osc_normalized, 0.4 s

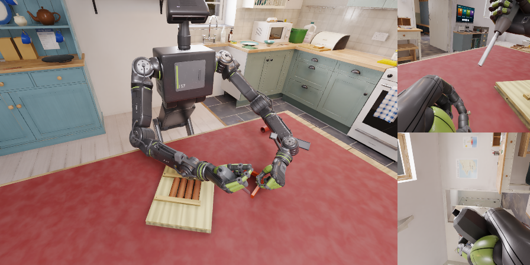R 682 -80 307, 32 72 62, 94 -30 -14, 0, tips 15 51 122, 16 60 124, 6 43 78, -10 38 74, -22 35 71. L 619 67 81, -19 -70 -69, -87 45 -21, 0, tips 18 -40 106, 19 -53 107, 6 -45 63, -10 -43 56, -22 -41 51. Base. Camera 946 -368 681, -72 37 -58, 43 90 3

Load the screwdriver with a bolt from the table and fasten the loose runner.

[0.000, 0.000, 0.000, 0.000, 0.000, 0.000, 0.99, 0.000, 0.000, 0.000, 0.000, 0.000, 0.000, 0.000, 0.000, 0.000, 0.000, 0.000, 0.000, 0.000, 0.000, 0.000, 0.162, -0.199, 0.041, -0.185, 0.194, 0.340, 1.00, 0.000, 0.000, 0.000, 0.000, 0.000, 0.000, 0.000, 0.000, 0.000, 0.000, 0.000, 0.000, 0.000, 0.000, 0.000, 0.000, 0.000, 0.000]
